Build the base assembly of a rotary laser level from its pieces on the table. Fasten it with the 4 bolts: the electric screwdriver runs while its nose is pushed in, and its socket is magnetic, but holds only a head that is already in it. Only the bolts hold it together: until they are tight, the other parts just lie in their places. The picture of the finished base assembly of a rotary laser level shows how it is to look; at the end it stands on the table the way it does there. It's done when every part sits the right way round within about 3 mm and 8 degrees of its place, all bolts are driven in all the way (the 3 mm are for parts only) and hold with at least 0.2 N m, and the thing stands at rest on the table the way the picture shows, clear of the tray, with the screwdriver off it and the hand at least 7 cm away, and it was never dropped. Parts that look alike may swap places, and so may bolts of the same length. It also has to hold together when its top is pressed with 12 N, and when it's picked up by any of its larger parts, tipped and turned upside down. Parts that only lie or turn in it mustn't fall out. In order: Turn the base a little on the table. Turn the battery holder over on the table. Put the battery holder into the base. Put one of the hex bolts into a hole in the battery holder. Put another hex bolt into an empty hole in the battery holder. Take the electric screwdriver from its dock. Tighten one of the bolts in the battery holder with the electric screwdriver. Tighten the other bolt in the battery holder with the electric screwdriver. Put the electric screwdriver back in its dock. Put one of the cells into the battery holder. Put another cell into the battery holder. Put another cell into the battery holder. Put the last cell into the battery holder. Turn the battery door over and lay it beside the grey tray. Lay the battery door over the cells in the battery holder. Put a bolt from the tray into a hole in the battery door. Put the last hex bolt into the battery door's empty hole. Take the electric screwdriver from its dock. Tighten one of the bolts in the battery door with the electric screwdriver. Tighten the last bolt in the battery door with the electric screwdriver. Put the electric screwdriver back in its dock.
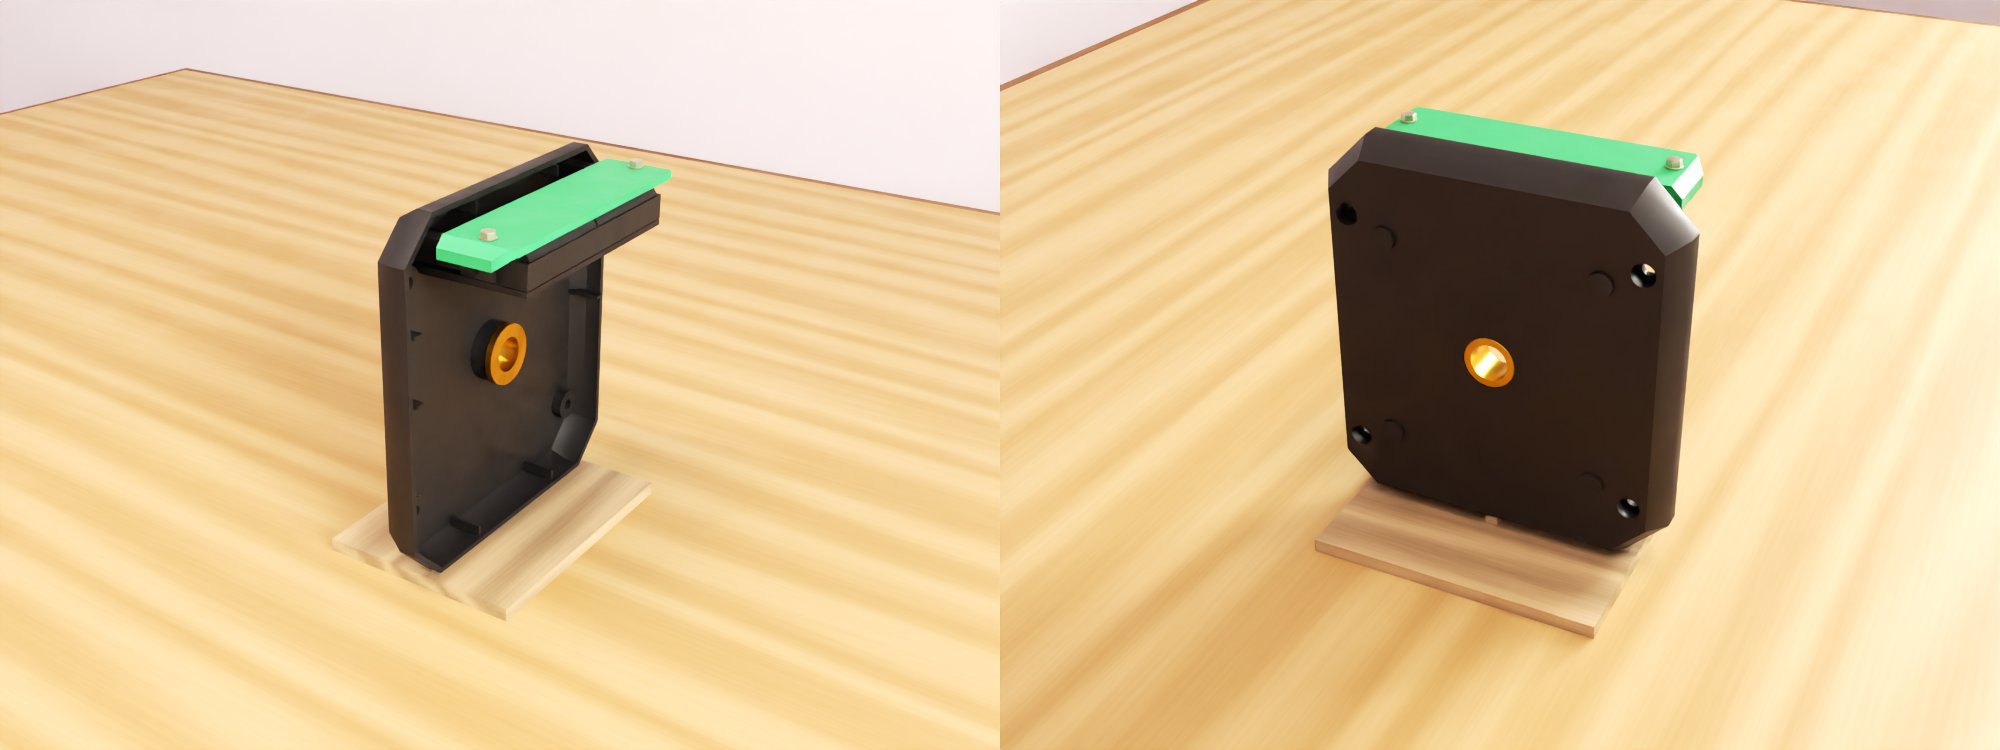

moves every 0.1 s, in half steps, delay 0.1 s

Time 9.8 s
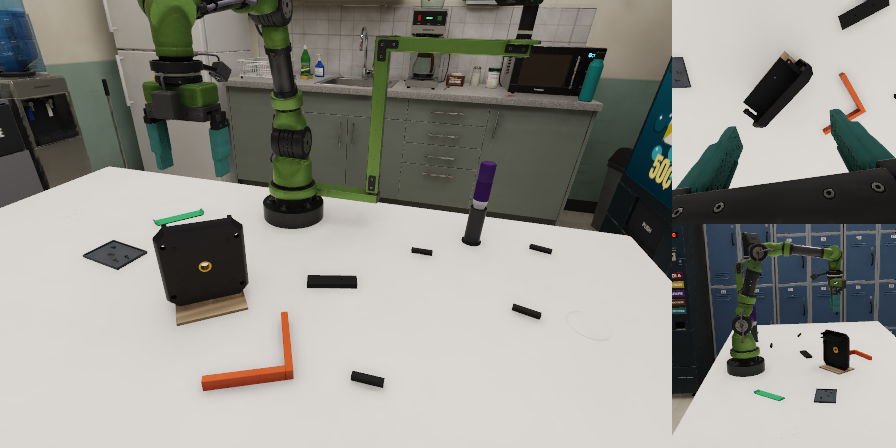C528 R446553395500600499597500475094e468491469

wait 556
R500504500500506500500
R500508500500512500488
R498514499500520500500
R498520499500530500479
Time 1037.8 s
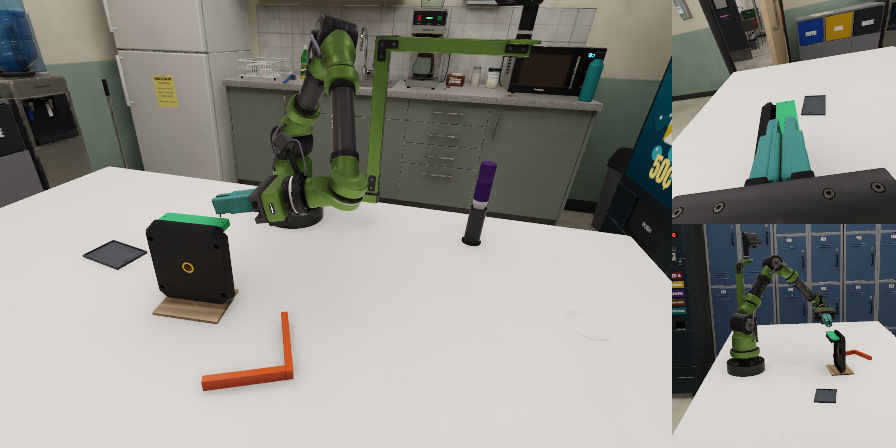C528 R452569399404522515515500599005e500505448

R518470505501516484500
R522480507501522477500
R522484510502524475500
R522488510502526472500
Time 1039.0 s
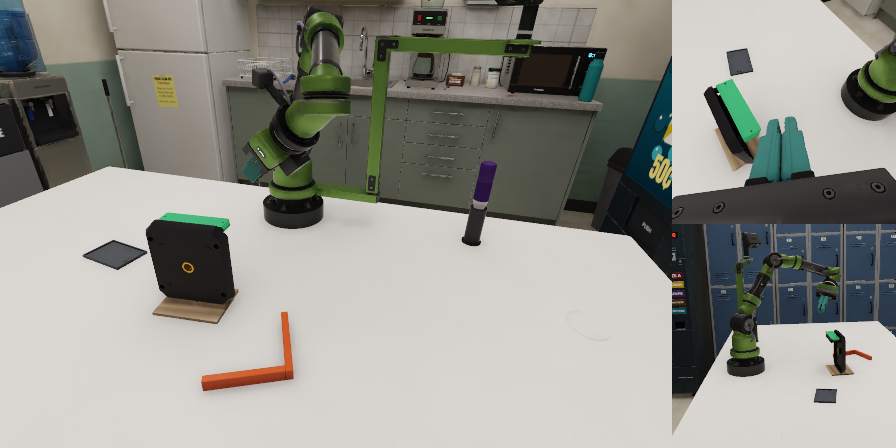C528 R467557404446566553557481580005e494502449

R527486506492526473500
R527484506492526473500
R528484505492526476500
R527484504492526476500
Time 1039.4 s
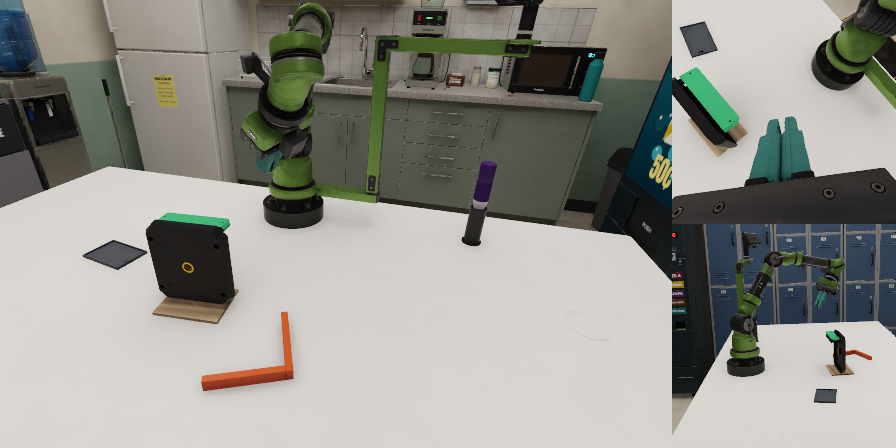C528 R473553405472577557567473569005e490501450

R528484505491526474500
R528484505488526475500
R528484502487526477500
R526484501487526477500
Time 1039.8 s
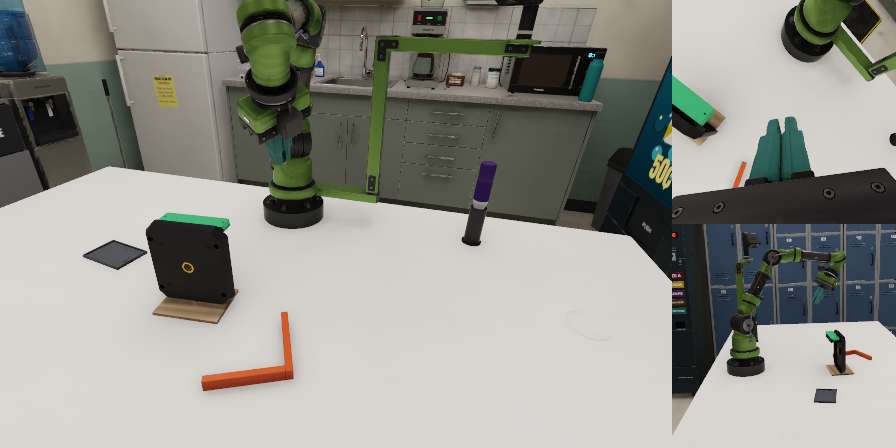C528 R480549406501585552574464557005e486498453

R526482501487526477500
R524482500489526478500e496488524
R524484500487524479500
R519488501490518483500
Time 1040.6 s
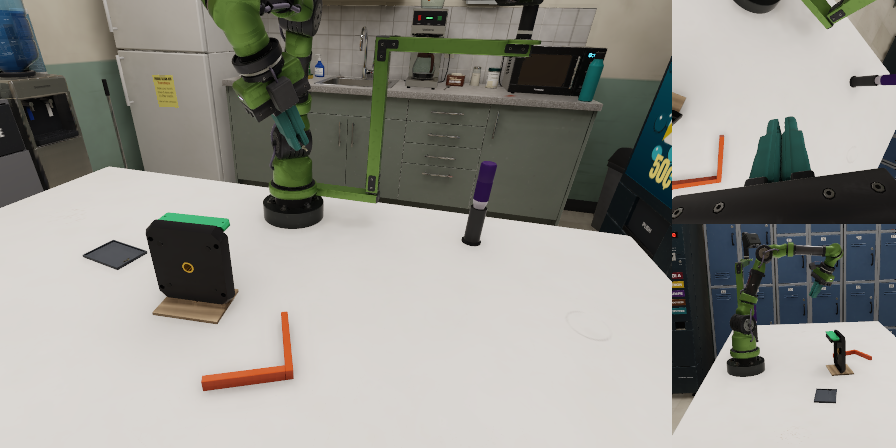C528 R488544406532587537577454543005e484494461

hold
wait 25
R497502501502498501500
R493506500504492505500
R487510501505486511500
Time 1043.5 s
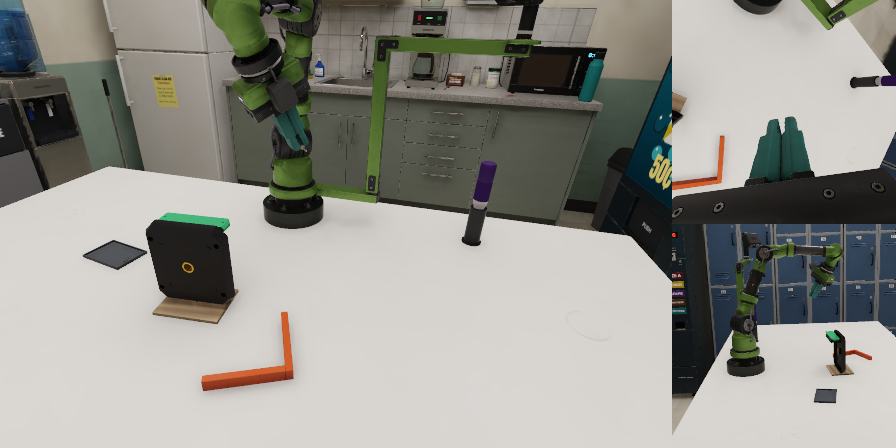C528 R487545406530587538577454544005e484494461

R480514501508480517500
R477516499510474521500
R473518496510472524500
R472518495510472524500
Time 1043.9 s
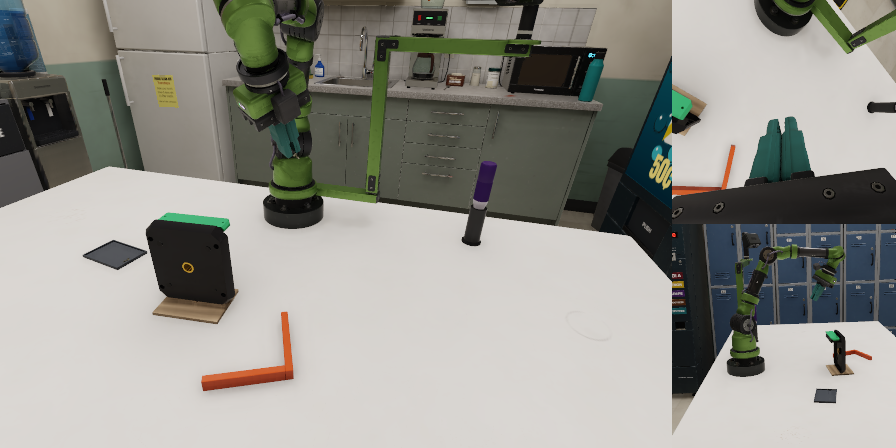C528 R482548406508587548574462555005e485497455

R472518495508472524500
R472518495508470524500
R472516495508470524500
R473516494505472525500
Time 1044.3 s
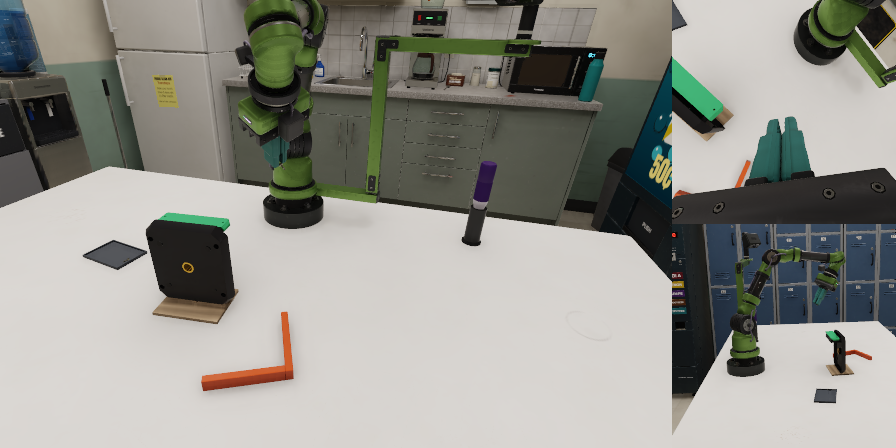C528 R476552405485584552568470567005e488499453

R471516493505472525500
R472518491505472525500
R472518491502472526500e524504504
R474516492501472527500
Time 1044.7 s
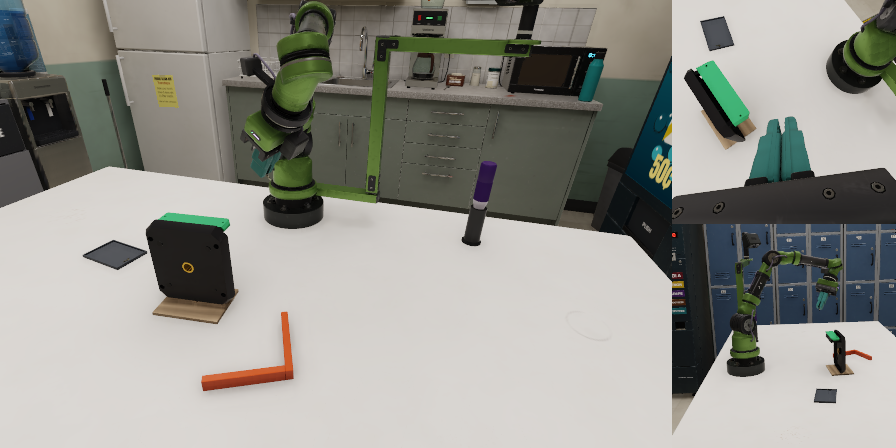C528 R469556403456576548555481581005e493500452

R474516492500472524500
R473516489500472524500
R475514488499472526500
R475516488498472525500
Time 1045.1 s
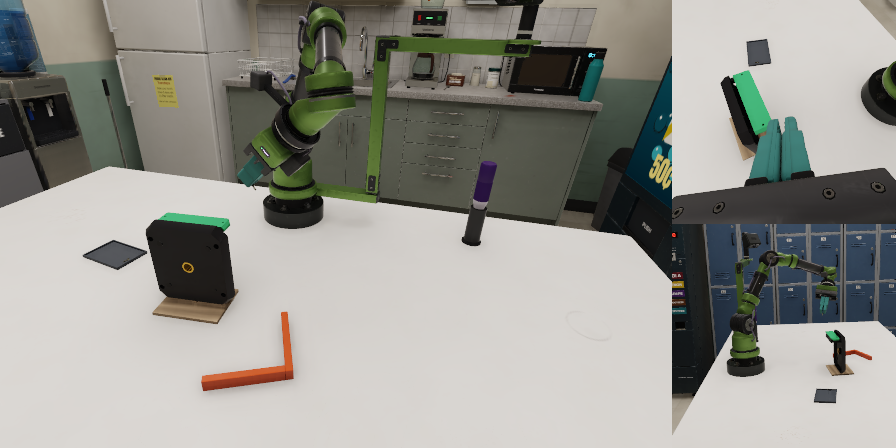C528 R464559401433564537540490591005e496500454

R475516490498470525500
R477514491496472524500
R480512491494474523500e493492510
R478518493496480517500
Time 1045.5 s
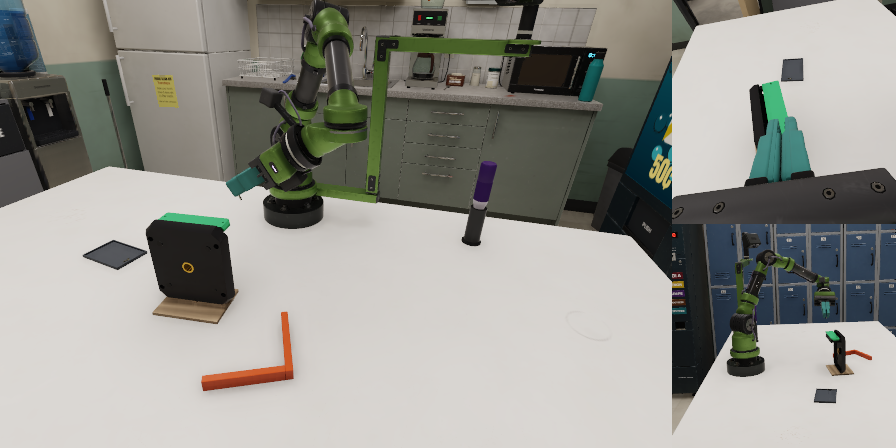C528 R459562399418553521524498597005e497499456

R475528498499490509500
R474534499499498504500
R476532500
R483522500
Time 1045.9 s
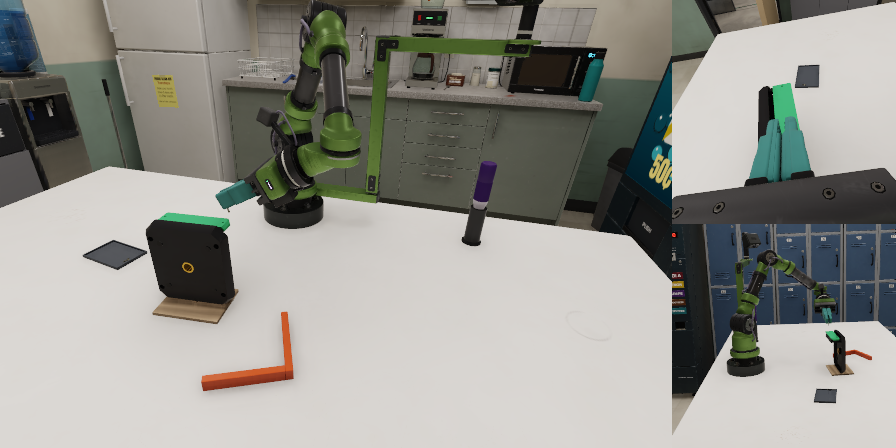C528 R453569398413547515517500599005e495500455

R492510502
hold
hold
hold
hold
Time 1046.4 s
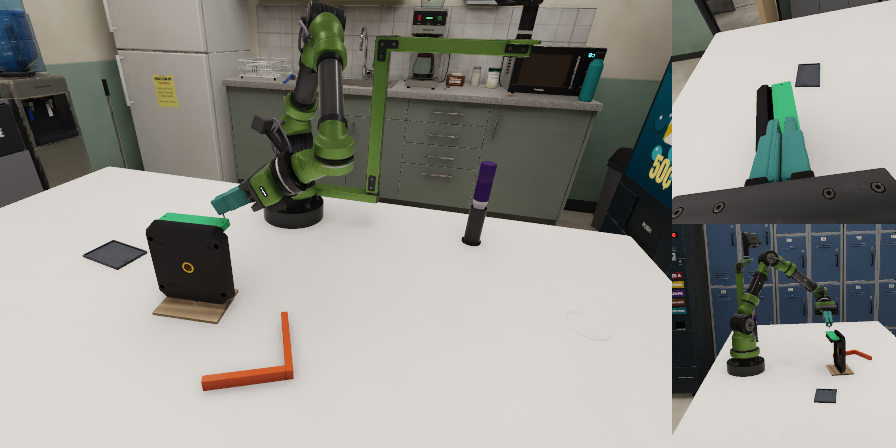C528 R452570398413548515517500599005e495500454

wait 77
R493504503
R488510504
R489510505
R495510504
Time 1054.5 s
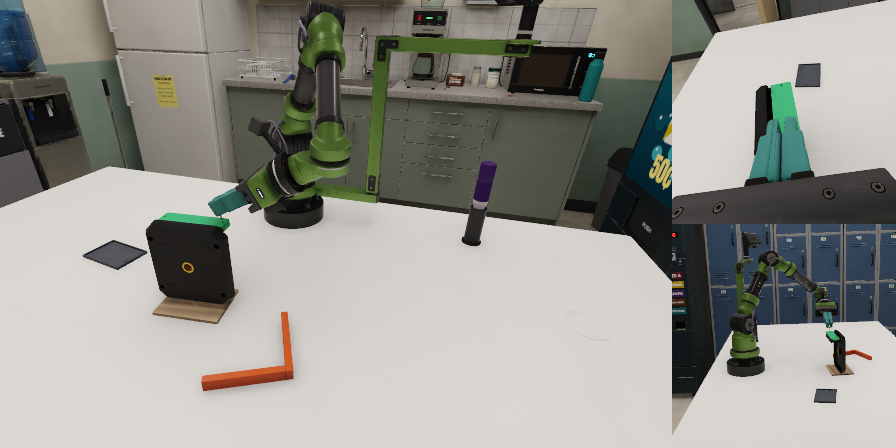C528 R451572399413548515517501598005e495500454

hold
hold
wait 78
R503502499
hold
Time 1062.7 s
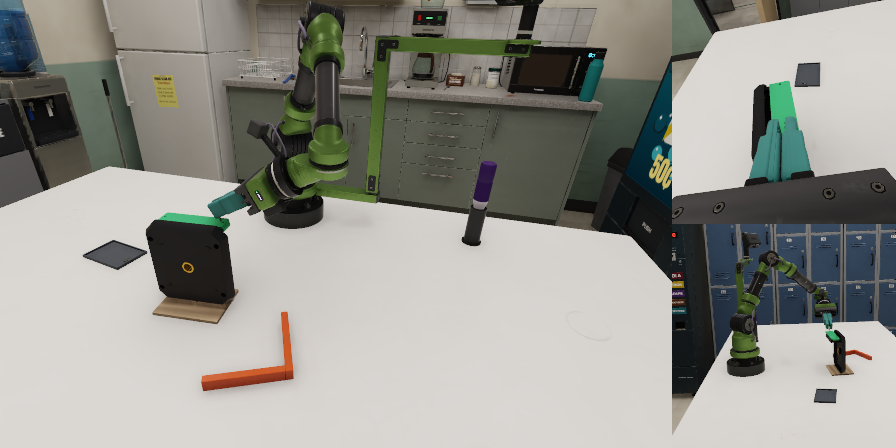C528 R450572399413548515517500599005e495500454

R501502498
R500502500
R500502500
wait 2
R499502502
hold
R497502501
R497500501
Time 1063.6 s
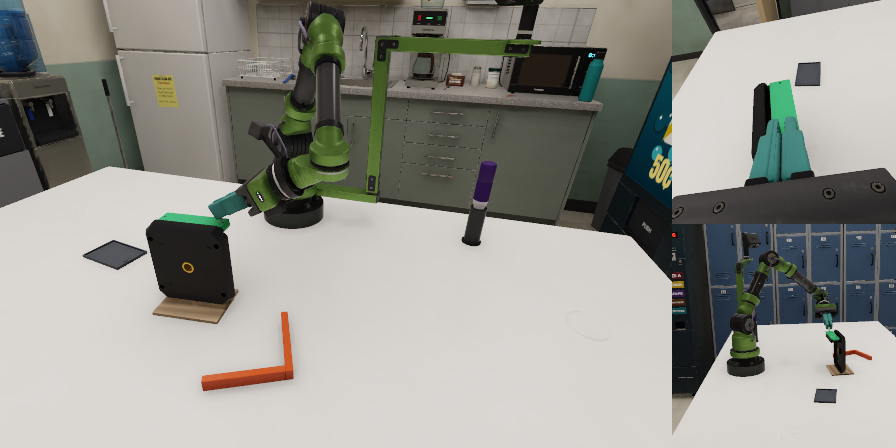C528 R451573399413548515517501599005e495500453

hold
R497500501501500503500
R500500500502500508500
R503500499503500514500
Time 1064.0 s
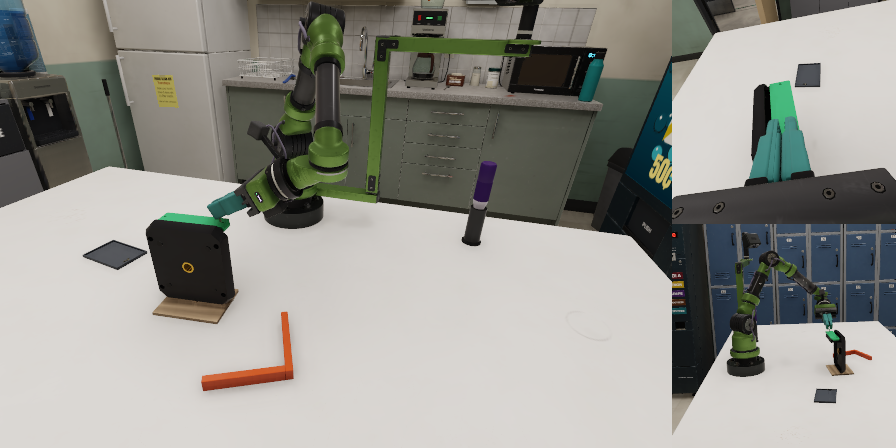C528 R450573399412545515517500598005e496501453

R503500499503498517500
R503500499502500518500
R504498501502500518500
R506498499502500518500
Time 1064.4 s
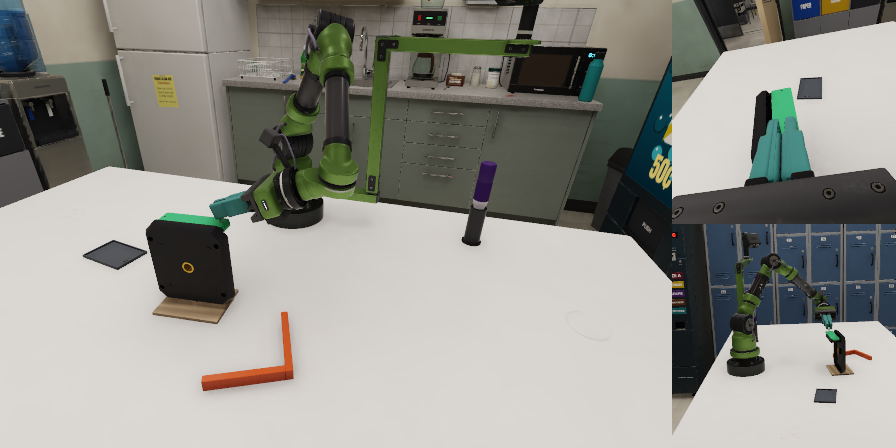C528 R451572399407532516517501599005e500504450

R506498499502500518500
R504498498503500517500
R503498499504500512500
R502500501
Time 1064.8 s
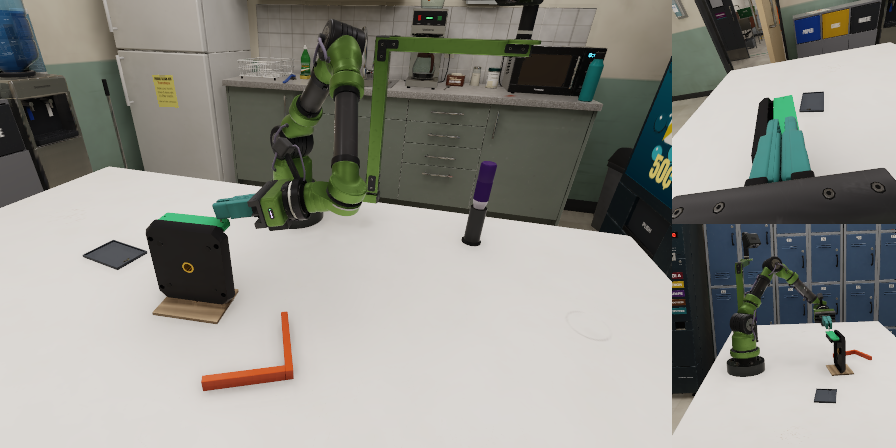C528 R452572399404522516517501599005e504507448

R502500501499500502500
R500502500
hold
hold
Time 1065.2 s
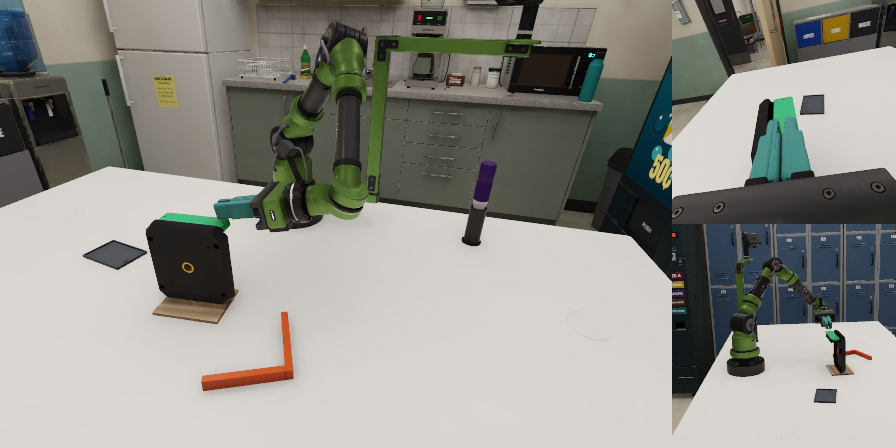C528 R452572399403520516517501599005e505508447

hold
hold
hold
hold
hold
hold
hold
hold
hold
hold
hold
hold
hold
hold
hold
hold
hold
hold
hold
hold
hold
hold
hold
hold
hold
hold
hold
hold
hold
hold
hold
hold
hold
hold
hold
hold
hold
hold
hold
hold
hold
hold
hold
hold
hold
hold
hold
hold
hold
hold
hold
hold
hold
hold
hold
hold
hold
hold
hold
hold
hold
hold
hold
hold
hold
hold
hold
hold
hold
hold
hold
hold
hold
hold
R500502500
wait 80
R500500500
R498498499501500498500
R498496499499500494500e483488503
R497498501499500487500
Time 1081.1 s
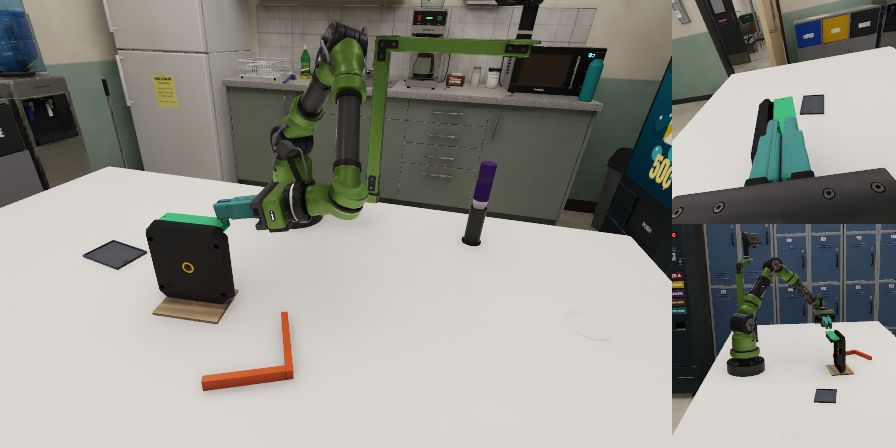C528 R452572399404521516517501599005e504508447

R497500501497500479500
R494500501495500472500
R494500501495500472500
R497502501497500476500
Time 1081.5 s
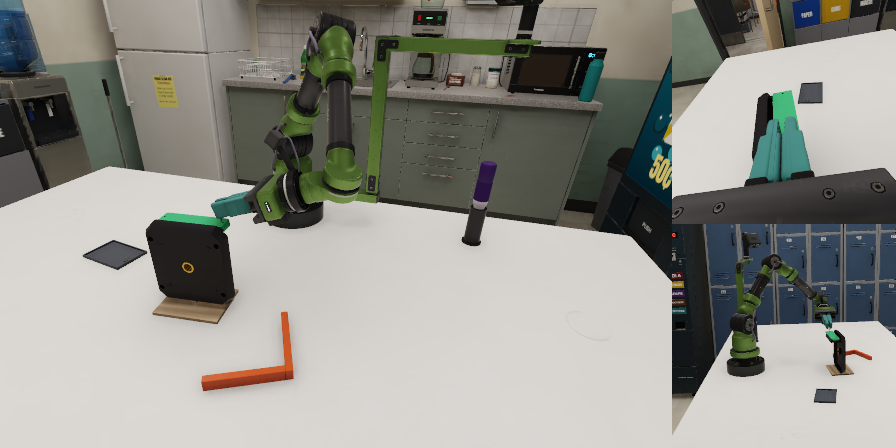C528 R451572399407535516517501599005e499503450

R500502500498500482500
R500502500498500489500
hold
R500502500
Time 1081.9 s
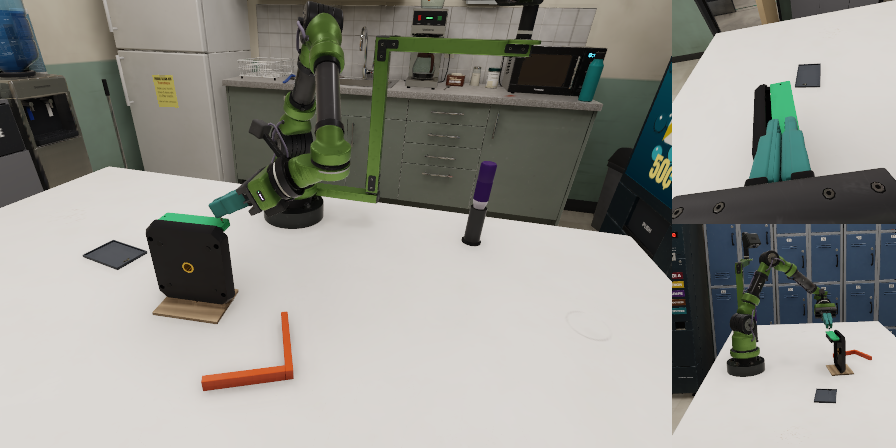C528 R451572399413548515517500599005e494500453

hold
hold
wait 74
R502502501
R502504501
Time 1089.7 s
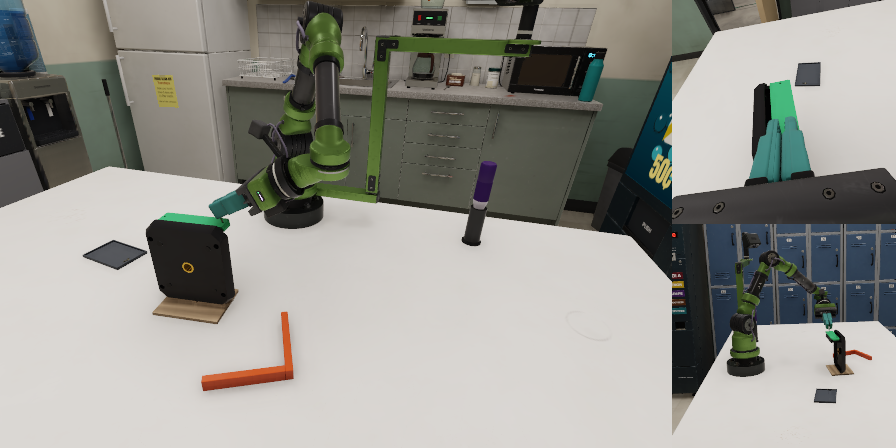C528 R451573399413548515517501599005e494500453

hold
R500502500
hold
R500502500
hold
